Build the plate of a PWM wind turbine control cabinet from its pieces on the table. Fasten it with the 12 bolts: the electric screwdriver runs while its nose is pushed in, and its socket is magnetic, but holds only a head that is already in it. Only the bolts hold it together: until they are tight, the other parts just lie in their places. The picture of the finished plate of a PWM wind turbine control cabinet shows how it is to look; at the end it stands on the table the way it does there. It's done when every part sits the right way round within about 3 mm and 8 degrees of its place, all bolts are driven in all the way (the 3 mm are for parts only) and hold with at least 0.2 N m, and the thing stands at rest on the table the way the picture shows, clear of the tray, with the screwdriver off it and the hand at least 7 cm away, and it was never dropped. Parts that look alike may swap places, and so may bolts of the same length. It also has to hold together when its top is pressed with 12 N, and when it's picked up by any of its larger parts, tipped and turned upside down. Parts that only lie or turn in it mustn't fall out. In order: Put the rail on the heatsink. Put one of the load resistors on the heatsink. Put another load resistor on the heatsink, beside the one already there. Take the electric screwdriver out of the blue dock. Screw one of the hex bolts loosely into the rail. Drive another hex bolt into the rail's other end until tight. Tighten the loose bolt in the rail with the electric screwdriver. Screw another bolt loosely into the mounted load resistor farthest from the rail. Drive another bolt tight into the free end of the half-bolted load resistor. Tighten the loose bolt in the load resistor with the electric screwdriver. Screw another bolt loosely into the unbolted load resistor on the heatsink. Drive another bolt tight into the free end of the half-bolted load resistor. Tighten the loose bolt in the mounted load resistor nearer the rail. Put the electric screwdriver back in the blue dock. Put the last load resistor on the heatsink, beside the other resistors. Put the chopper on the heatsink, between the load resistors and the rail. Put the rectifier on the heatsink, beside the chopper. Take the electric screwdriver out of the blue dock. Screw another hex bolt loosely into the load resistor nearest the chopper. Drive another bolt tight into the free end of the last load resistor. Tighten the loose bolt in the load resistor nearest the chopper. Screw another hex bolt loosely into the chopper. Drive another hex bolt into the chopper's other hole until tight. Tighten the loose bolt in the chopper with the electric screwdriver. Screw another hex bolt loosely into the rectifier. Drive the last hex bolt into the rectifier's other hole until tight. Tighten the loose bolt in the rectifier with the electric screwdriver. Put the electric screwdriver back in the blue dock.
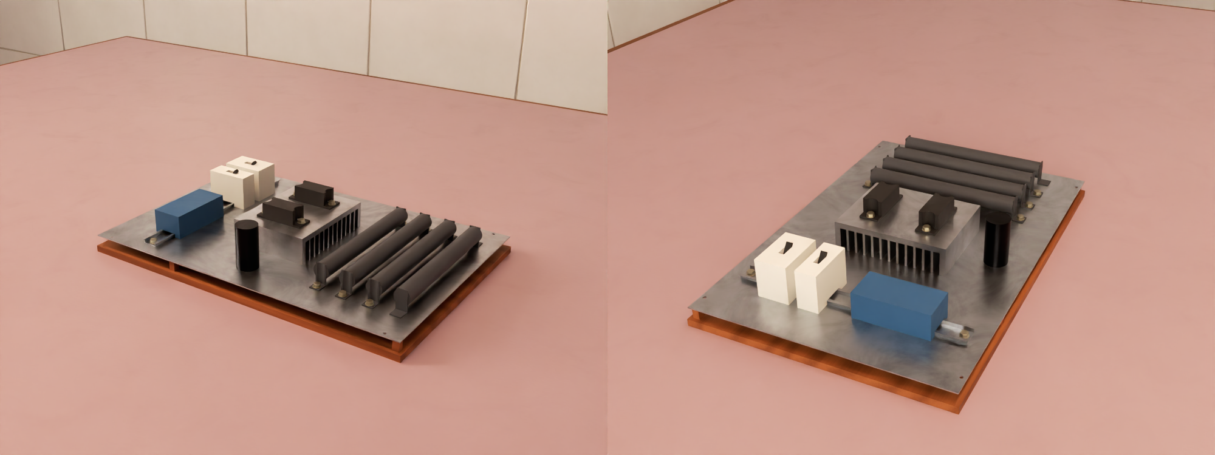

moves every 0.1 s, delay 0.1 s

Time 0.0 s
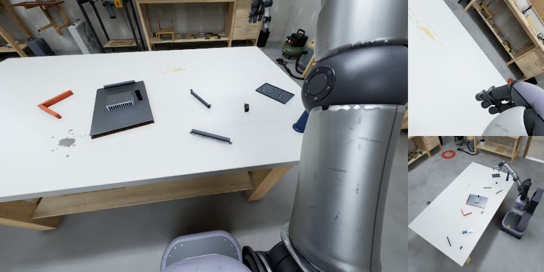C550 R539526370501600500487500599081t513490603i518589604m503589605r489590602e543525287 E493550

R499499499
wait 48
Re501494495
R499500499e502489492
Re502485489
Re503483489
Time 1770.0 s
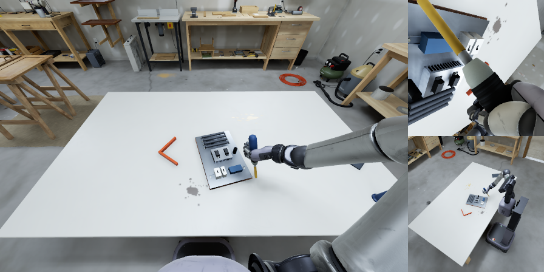C550 R548622336482540590412535468000t514555598i517561605m504532602r490544600e576529271 E500550

R456487523502490503500
R466490522501492503500
R477493516
R486495509500497501500
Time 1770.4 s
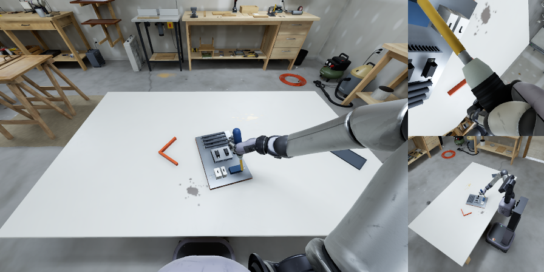C550 R533619343471537588415533459000t514555598i517561605m504532602r490544600e570529276 E500550

R493497504t503513492
hold
hold
Rt502513492
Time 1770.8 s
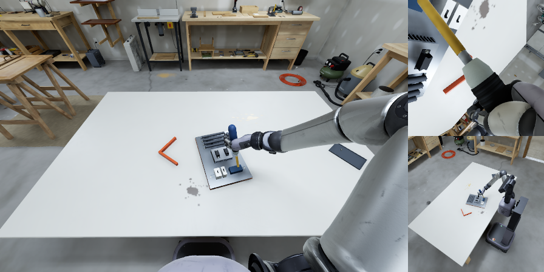C550 R530618345468536588416532456000t514555598i517561605m504532602r490544600e569530278 E500550

hold
hold
hold
Rm501496497
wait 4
Rm500497499
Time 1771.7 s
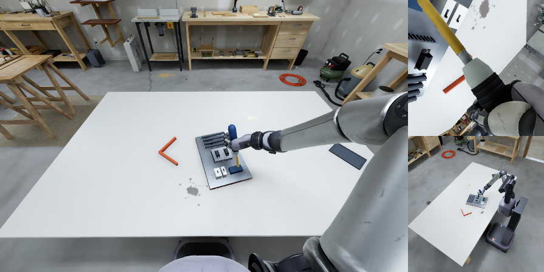C550 R530618345468536588416532456000t514555598i517561605m504532601r490544600e568530278 E500550

hold
hold
Rm501495497
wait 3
Rm501496498
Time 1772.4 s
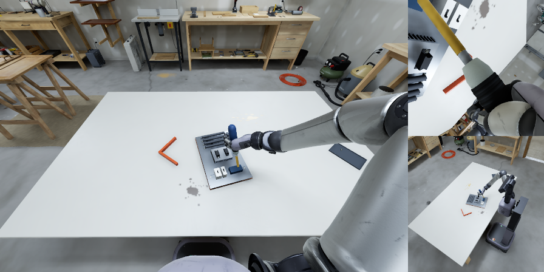C550 R530618345468536588416532456000t514555598i517561605m504532601r490544600e568530278 E500550

hold
hold
hold
hold
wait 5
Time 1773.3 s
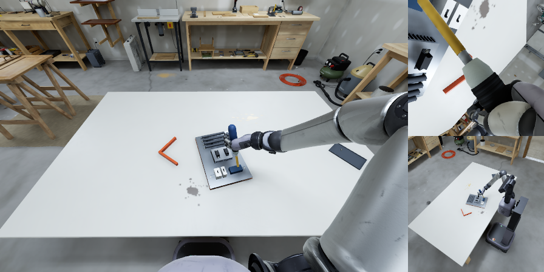C550 R530618345468536588416532456000t514555598i517561605m504532602r490544600e568530278 E500550

R499499500
R498498502501500500500
R497497508502500502500
R496494518505500506500
R495492529507500509500
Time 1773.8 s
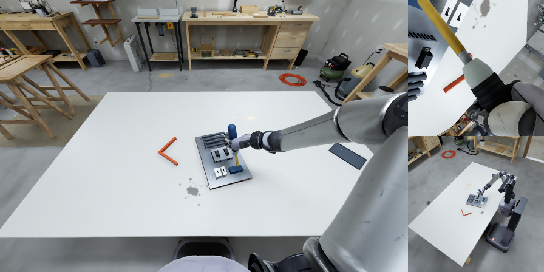C550 R529617346468535588416532457000t514555598i517561605m504532602r490544600e569530279 E500550

R494491537510500511500
R493492540511500513500e511530519
R493493541511500513500
R494496537510500512500
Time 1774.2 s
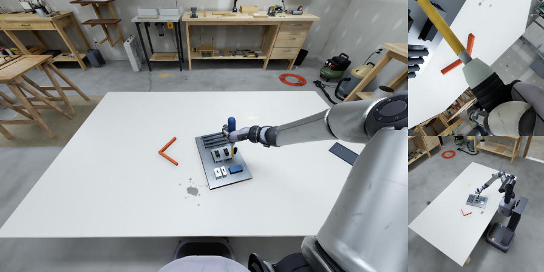C550 R528615357465523591413527459000t514555598i517561605m504532602r490544600e571537283 E500550

R496502528508500510500
R497507518506500507500
R499508509
R499505503
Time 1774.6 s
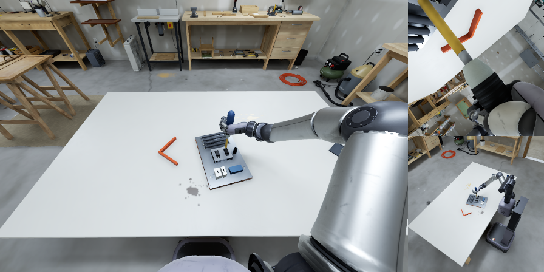C550 R526615367463510592410520461000t514555598i517561605m504532602r490544600e573546289 E500550

hold
R499500499
hold
hold
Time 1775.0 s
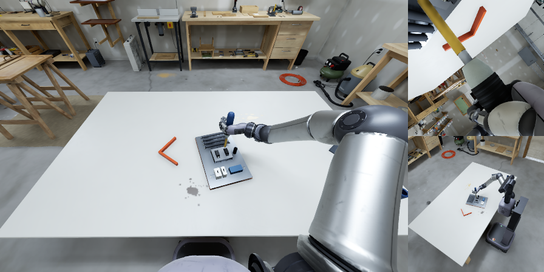C550 R526616368462508592410519462000t514555598i517561605m504532602r490544600e573549291 E500550

hold
hold
hold
hold
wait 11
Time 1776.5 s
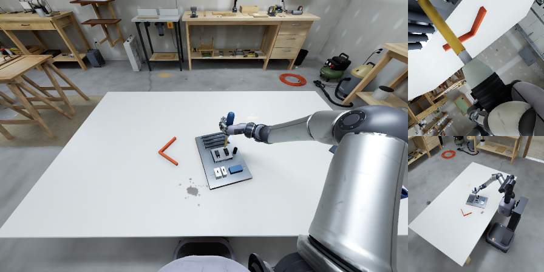C550 R526617368462508592410519462000t514555598i517561605m504532602r490544600e573549291 E500550

hold
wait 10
R499499499
R499500498
R499501497
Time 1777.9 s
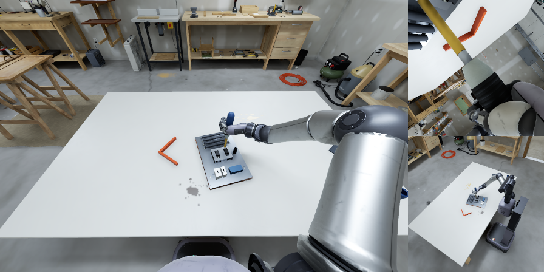C550 R526617368463508592410519462000t514555598i517561605m504532602r490544600e573549291 E500550

R499500496
hold
hold
hold
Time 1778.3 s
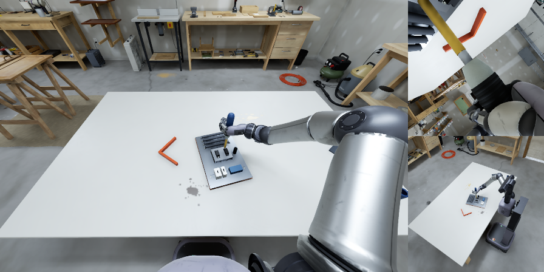C550 R526617368463508592410519462000t514555598i517561605m504532602r490544600e573549291 E500550

R499499499m501496497
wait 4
R499499499
R499500499m500497499
hold
R499501499
R499501499m501495497
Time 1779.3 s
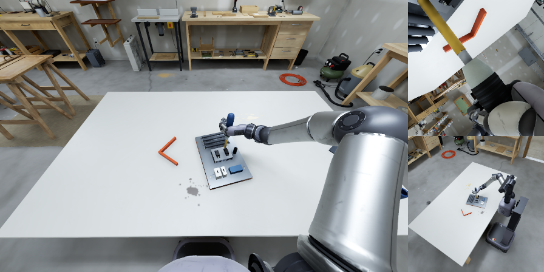C550 R526618368462508592410519462000t514555598i517561605m504532602r490544600e573549291 E500550

hold
R499500498
Rm501496498
hold
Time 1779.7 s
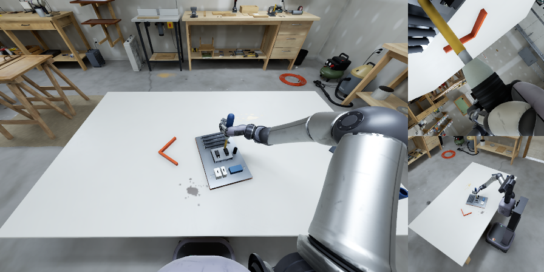C550 R526618368462508592410519462000t514555598i517561605m504532601r490544600e573550291 E500550

R499499499
hold
hold
hold
hold
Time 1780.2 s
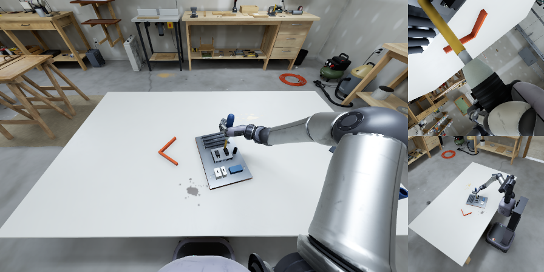C550 R526618367463508592410519462000t514555598i517561605m504532602r490544600e573550291 E500550

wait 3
R498499499
R499500499
hold
R499500498
R499500498
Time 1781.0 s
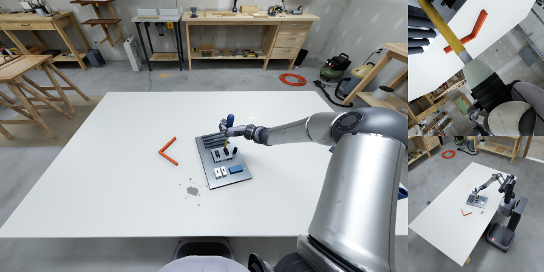C550 R526619368462508592410519462000t514555598i517561605m504532602r490544600e573550291 E500550

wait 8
R499499499
R499500499m501496497
R499501500
R499502500
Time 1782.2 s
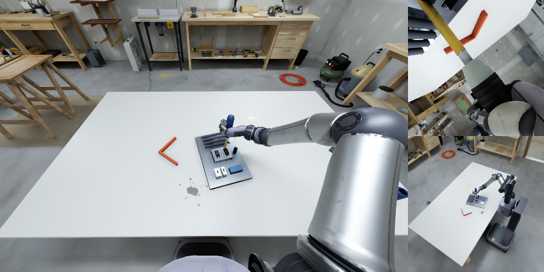C550 R526619367462508592410519462000t514555598i517561605m504532601r490544600e573550291 E500550

R499503500
R499504500
R499504500
R499504500
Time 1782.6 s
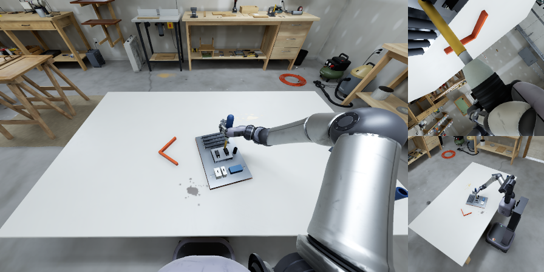C550 R526620368462508592410519462000t514555598i517561605m504531601r490544600e573551292 E500550

R499505500m500497499
hold
hold
Rm501495497
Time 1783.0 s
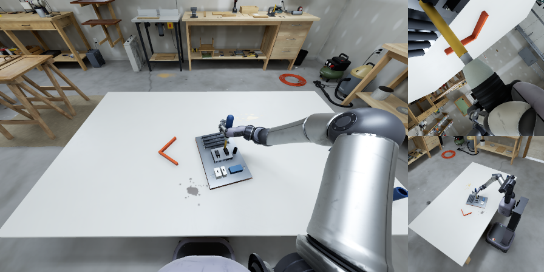C550 R526620368462509592410519461000t514555598i517561605m504532602r490544600e572551293 E500550

hold
hold
Rm501496497
hold
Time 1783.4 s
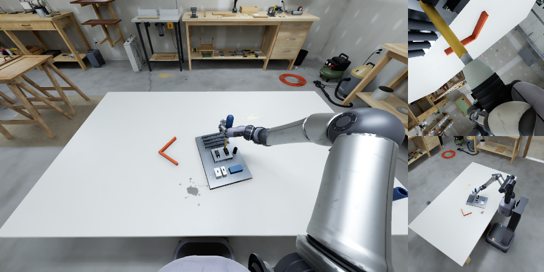C550 R526620368462509592410519461000t514555598i517561605m504532601r490544600e572551293 E500550

Rm500497498
hold
hold
Rm501496498
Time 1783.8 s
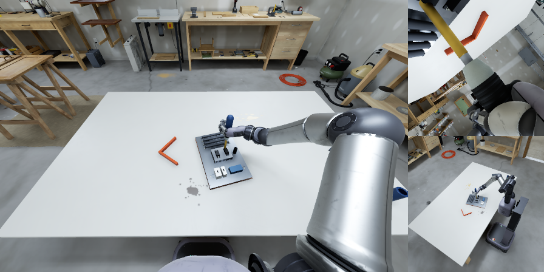C550 R526620368462509592410519461000t514555598i517561605m504532601r490544600e572551293 E500550

hold
hold
Rm500497498
hold
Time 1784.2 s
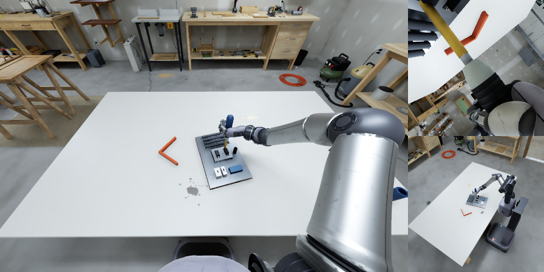C550 R526620368462509592410519461000t514555598i517561605m504532601r490544600e572551293 E500550

hold
Rm501496498
hold
hold
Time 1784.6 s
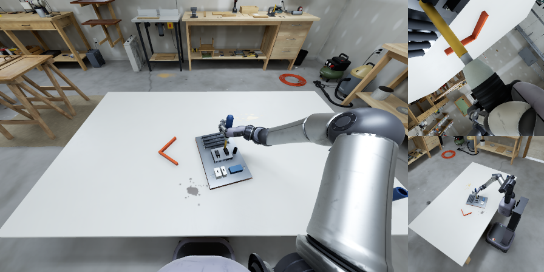C550 R526620368462509592410519461000t514555598i517561605m504532601r490544600e572551293 E500550

Rm500497498
Rm500497499
R500502499
R500501499m501496498
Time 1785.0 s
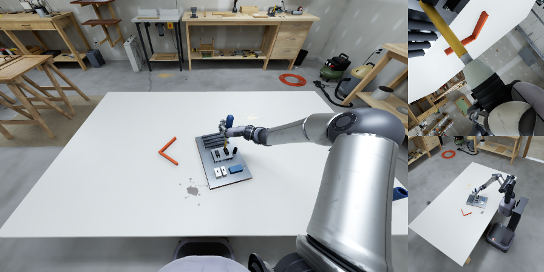C550 R526620368462509592410519461000t514555598i517561605m504532602r490544600e572551293 E500550

R500499498
R500499498
R500499498
Rm500497498
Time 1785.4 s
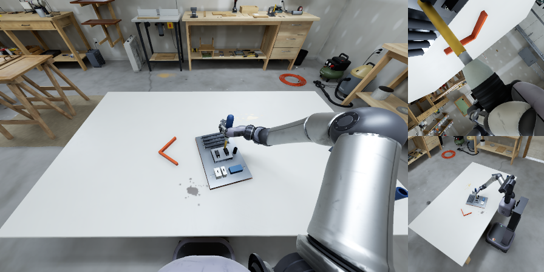C550 R526620368462509592410519461000t514555598i517561605m504532602r490544600e572550292 E500550

hold
R499500499
Rm501496497
Rm501495497
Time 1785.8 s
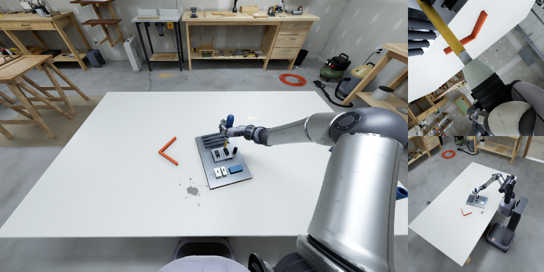C550 R526619368462508592410519462000t514555598i517561605m504532601r490544600e573550292 E500550

hold
Rm500497499
Rt503513491
hold
Rt502513492
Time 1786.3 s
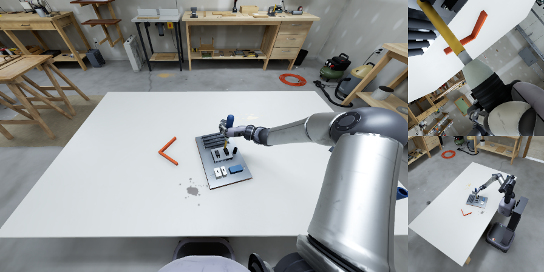C550 R526619368462508592410519462000t514556598i517561605m504532602r490544600e573550292 E500550

Rt501511493i500493499m501496497
hold
R499499499
R499497499t502512493m500498499
R500496500m500498500
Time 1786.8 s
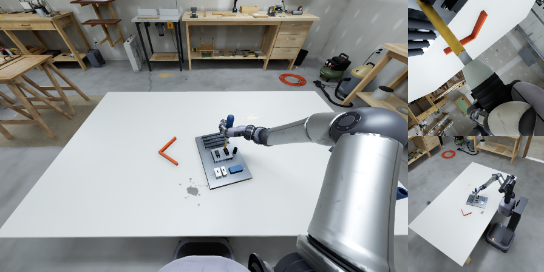C550 R526619367462508592410519462000t514556598i518561605m504531601r490544600e573550292 E500550

R499494500
R499491499t502513491m500497498
R499488499t502514491i500494499m501495497
R499487500
